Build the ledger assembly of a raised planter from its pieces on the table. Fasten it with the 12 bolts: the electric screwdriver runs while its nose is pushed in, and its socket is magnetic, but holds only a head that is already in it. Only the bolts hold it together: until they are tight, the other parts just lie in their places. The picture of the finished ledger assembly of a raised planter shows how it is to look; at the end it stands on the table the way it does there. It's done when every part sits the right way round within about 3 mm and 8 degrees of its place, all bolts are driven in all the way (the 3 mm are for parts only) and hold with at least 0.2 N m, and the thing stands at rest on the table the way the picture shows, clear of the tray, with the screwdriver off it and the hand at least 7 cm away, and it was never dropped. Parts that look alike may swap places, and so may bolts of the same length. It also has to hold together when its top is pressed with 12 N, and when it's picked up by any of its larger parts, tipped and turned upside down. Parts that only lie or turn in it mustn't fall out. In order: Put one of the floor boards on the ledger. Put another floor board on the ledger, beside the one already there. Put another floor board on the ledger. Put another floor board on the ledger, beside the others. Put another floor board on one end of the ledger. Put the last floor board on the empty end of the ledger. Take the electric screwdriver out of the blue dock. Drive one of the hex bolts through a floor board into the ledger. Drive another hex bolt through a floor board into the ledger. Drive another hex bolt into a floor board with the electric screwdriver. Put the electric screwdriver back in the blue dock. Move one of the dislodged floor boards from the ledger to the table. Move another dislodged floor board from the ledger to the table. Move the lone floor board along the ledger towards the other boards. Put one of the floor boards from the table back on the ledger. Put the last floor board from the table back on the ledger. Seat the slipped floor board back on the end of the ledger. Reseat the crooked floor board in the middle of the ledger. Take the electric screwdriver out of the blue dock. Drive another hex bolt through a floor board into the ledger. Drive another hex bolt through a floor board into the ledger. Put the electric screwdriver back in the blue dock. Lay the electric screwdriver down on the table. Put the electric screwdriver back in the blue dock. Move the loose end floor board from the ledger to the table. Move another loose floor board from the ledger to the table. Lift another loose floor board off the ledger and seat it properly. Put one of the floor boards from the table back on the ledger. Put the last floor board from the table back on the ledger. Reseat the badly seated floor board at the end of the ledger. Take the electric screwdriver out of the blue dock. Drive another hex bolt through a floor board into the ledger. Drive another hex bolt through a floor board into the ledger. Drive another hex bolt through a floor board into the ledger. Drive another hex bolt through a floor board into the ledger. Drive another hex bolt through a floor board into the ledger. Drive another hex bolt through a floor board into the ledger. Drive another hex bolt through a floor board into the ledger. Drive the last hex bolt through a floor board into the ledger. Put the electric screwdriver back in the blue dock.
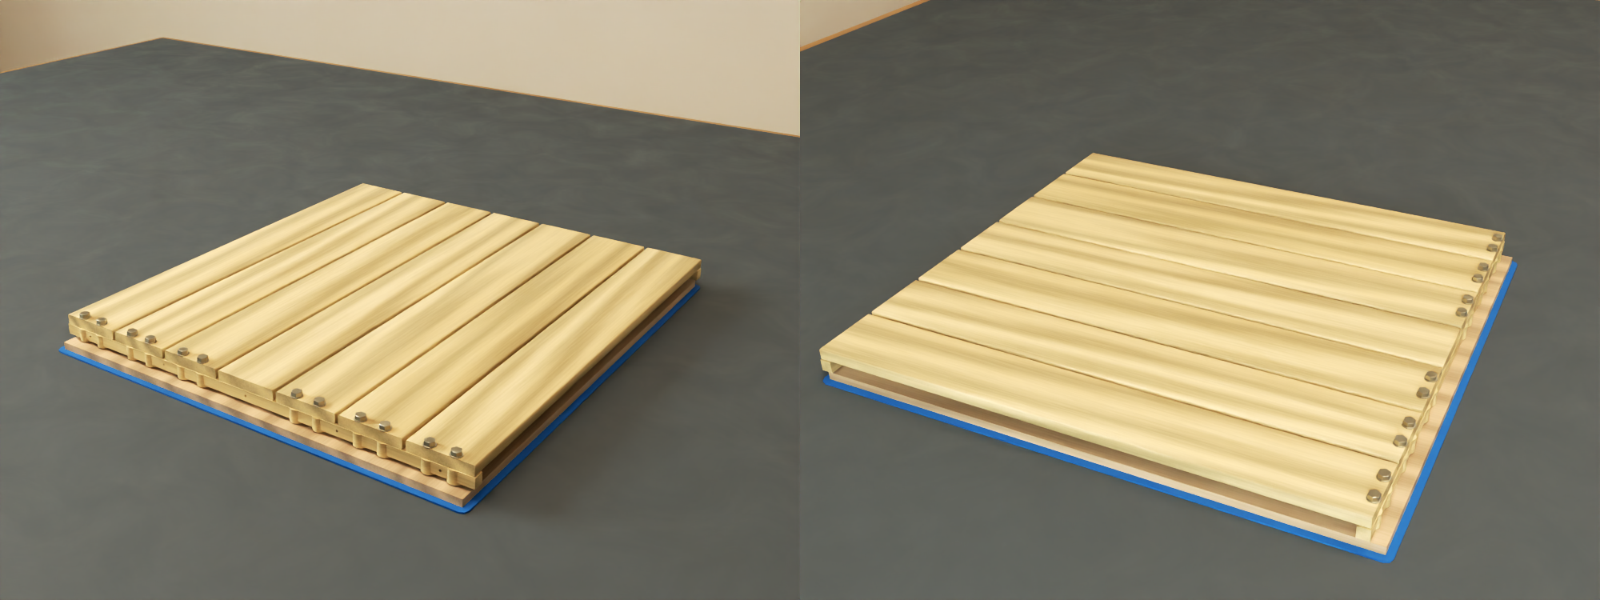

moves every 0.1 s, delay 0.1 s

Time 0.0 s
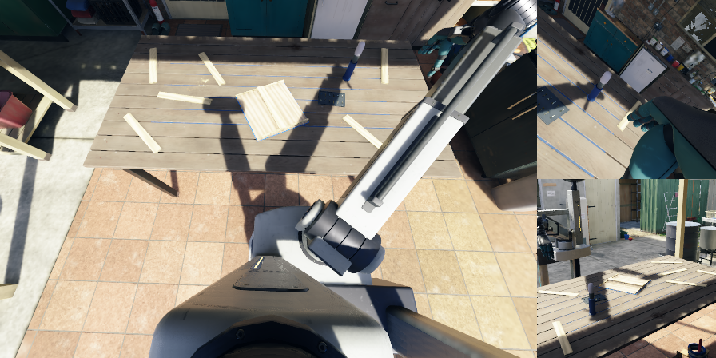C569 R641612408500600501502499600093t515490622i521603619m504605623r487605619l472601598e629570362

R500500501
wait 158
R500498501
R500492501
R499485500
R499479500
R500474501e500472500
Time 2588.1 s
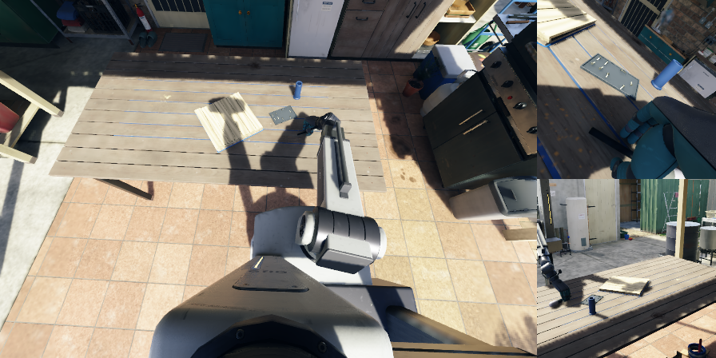C569 R561720408492600497472500596029t515525622i521570623m504570623r488571619l472572608e572661361

R501502500
R501502501
R500500501
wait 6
R501500500
hold
hold
hold
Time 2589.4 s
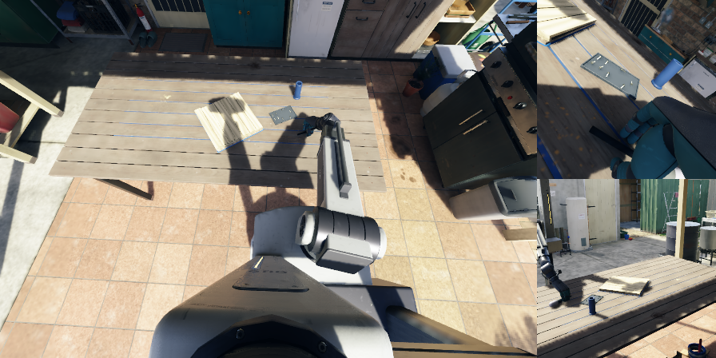C569 R561720407492600497472500596029t515525622i521570623m504570623r488571619l472572608e572661361

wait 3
Rt500504500i500498500m500496500r500497500l500494500
Rt500505500i500497500m500495500r500495500l500493500
Rt500505500i500497500m500495500l500493500
Rt500504500i500497500m500495500r500495500
Rt500503500i500497500r500496500l500501500
Ri500496500
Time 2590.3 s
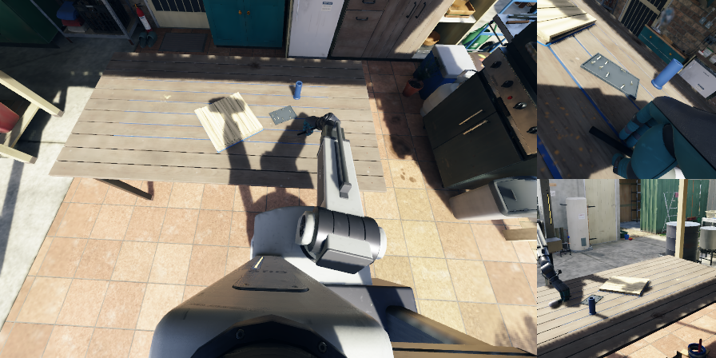C569 R561720407492600497472500596018t515532622i521566623m504563623r488564619l472566608e572661361

Rt500499500l501500500
Rt501506498m500498499l501500500
Rt501514495i500494498m500496498
Rt502518494i500492498m500495498
Rt503523489i500488496m500492497r500495500l500499500
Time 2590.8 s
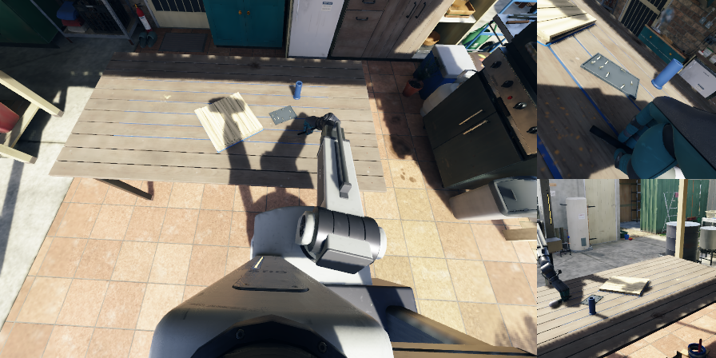C569 R561720407492600497472500596006t516539620i521560622m504560622r488563619l473567608e572661361

Rt505532480i499481493m500487495l500498500
Ri499480492m501486494l500497500
Rt504529482i499480492m501485493r501492497l500497500
Rt503525485m501485493r501490496l500497500
Ri499482493l500497500
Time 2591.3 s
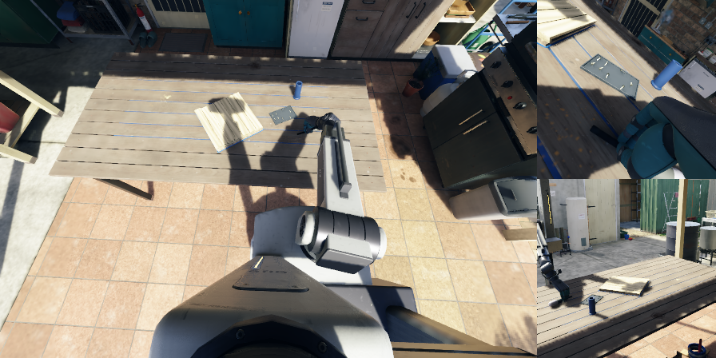C569 R561719408491600498472500596000t517544618i520554620m504558622r488559619l473564608e572660361

Rt503525485i500489496m501487494r500494498
Rt504529481i500488495m502489495r500496499l500498500
Rt505530480l500498500
Ri499487495m501488495l500497500
Rr501495498
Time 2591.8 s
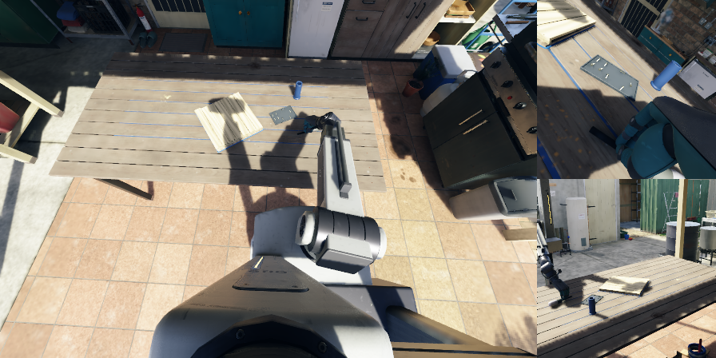C569 R561719408491600498472500596000t517544619i525551620m504557622r487557619l473561608e572660361

Rt504530479i496488495l500496500
Ri494492496m501489495l500496499
R501506501500500499500t504529481m501490495l500496499
R502506501t504524486i498493497m501491496r500497499
Rt503519489i499495498m501493497r500498499l500501500
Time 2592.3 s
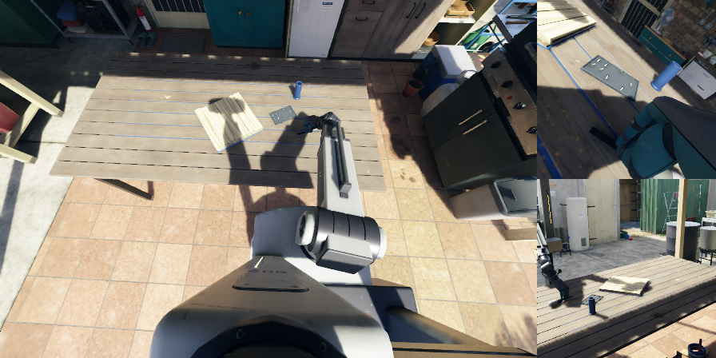C569 R561719408492600498471500596000t516544619i521551620m503557622r488557619l473558607e572660361

Rt502514493i499498500m501494498r500499500l500502500
Rt502509496i500501500m501496498
Rt501503499i500504501m500497499r501500500l499502500
Rt501498501i500506502m500498500l499503500
hold
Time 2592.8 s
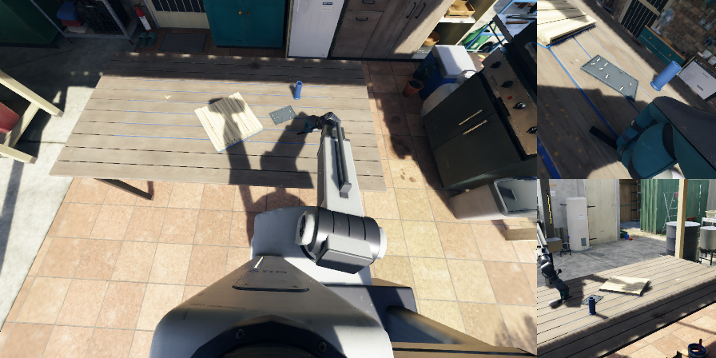C569 R561719408492600498471500596000t516543619i521556621m504558623r488558619l473561607e572660361

Ri500501500r499501500l500503500
Rt499502501m500495499l500503500
hold
Rt499502500l500502500
Rl500502500
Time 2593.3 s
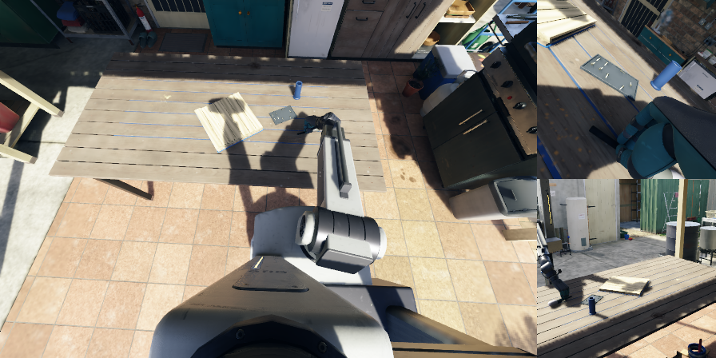C569 R561719408492600498472500596000t516543620i521558622m504558624r487558619l473565607e572660361

hold
hold
hold
hold
hold
Rm501495498
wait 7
Rm500494497
hold
hold
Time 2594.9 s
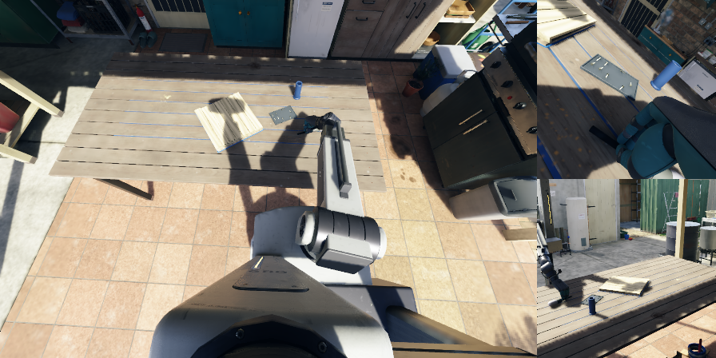C569 R562719408492600498472500596000t516543619i521558622m504558624r487558619l473567607e572660361

Rm500495498
Rt500503500
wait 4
Rr501500500
hold
hold
Rt500501500m500498499
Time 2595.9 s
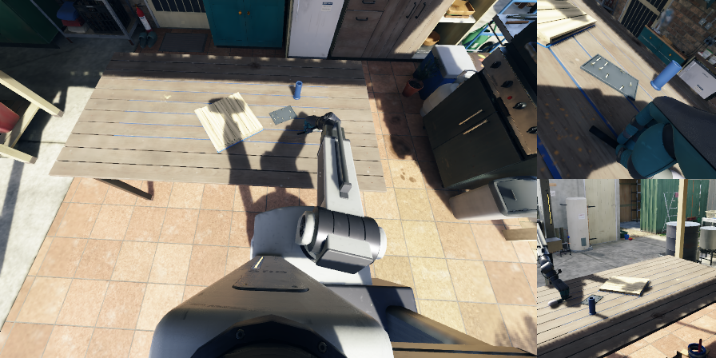C569 R562719408492600498472500596000t516543620i521558622m504558624r488558619l473567607e572660361

Rt499500500i500501500m500501500r499500500
Rt500499500r499501500l500501500
Ri500501500m500501500
Rt500499500i500501500r500501500l500502500
Rt500499500i500501500m500501500r500502500l500503500
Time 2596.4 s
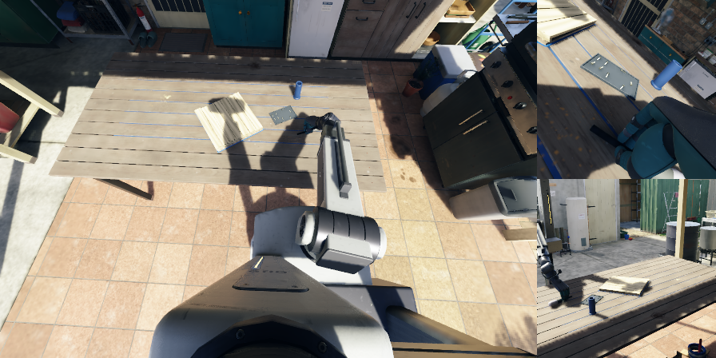C569 R561720408492600498471500596006t516540620i521561622m504561624r488561619l473568607e572661361

Rt500494500i500505500m500505499r500505500l500504500
Rt499491501i500509501m500507499r500506500
Rt499490501i500511501m500505499r500506500
R500500501t499494501i500505500m500501499r500502500
Ri499500500l500499500
